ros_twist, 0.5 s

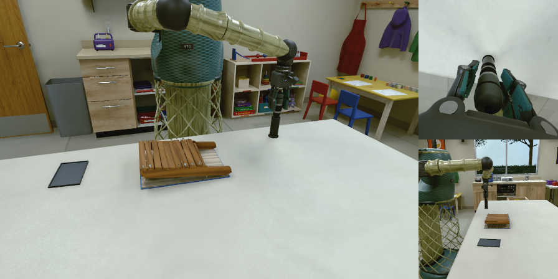R 409 400 155, 0 0 -100, 18 -98 0, 48. Base. Camera 1463 4 517, -89 8 -45, 8 100 2

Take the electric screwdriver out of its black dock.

twist: {linear: {x: 0.000, y: -0.002, z: -0.001}, angular: {x: 0.00, y: 0.00, z: 0.00}}
gripper: {position: 0.025}
cmd_vel: {linear: {x: 0.000, y: 0.000}, angular: {z: 0.000}}
